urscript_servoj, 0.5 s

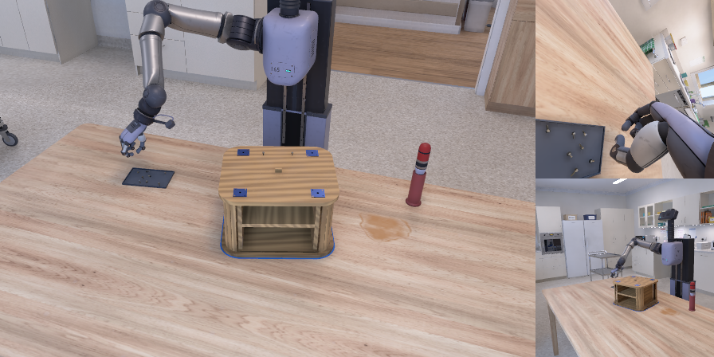R joints 129 59 19 104 59 51 -96, 487 -370 107, -16 -13 -98, 86 -51 -7, 3, tips 15 28 91, 15 50 91, 6 36 62, -8 34 56. Torso joints 779. Base. Camera 1616 436 912, -79 -25 -56, -31 95 1
servoj([2.2456, 1.0271, 0.3361, 1.8128, 1.0235, 0.8883, -1.6775])
rq_move(247)
set_thumb([0.015, 0.028, 0.091])
set_index([0.015, 0.050, 0.091])
set_middle([0.006, 0.036, 0.062])
set_ring([-0.008, 0.034, 0.056])
set_torso([0.779])
set_base([0.000, 0.000, 0.0000])

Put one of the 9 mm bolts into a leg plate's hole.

servoj([2.0321, 1.1346, 0.3578, 1.7418, 0.9193, 0.6785, -1.4752])
rq_move(246)
set_torso([0.777])
set_base([0.000, 0.000, -0.0001])
